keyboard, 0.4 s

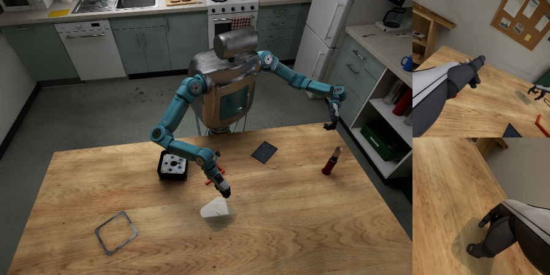R 49 1048 577, 0 100 0, 66 0 -75, 28, tips 16 17 125, 16 76 125, 7 43 72. L 587 920 921, -88 36 -30, -34 -4 94, 0, tips 64 -96 79, 23 -80 105, 5 -84 111. Base. Camera 1902, -2 75 67, 100 3 0

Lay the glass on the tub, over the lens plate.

R> a15 f28 s52 e3 x28 thumb 2 26 -8 index 2 -25 -8 middle 0 0 -4 L> a7 f30 w20 i8 e2 l25
